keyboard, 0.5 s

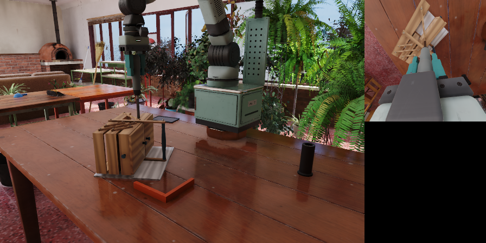R -165 77 935, 0 100 0, 74 0 67, 35. Camera 1165, 0 27 96, 100 1 0

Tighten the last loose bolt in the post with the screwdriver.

> d2 r15 s1 q1 x35
